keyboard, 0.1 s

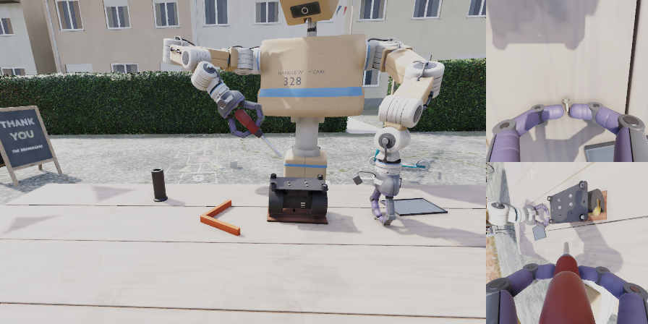R 38 135 802, 67 71 -20, -69 70 18, 23, tips 0 -21 130, 0 19 130. L 377 371 643, 0 100 0, 9 0 100, 7, tips 0 12 126, 0 -11 127. Base. Camera 366, -1 28 96, 100 2 0

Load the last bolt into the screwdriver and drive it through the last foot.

R> x15 L> s1 x7 thumb 0 -5 -2 index 0 6 -5
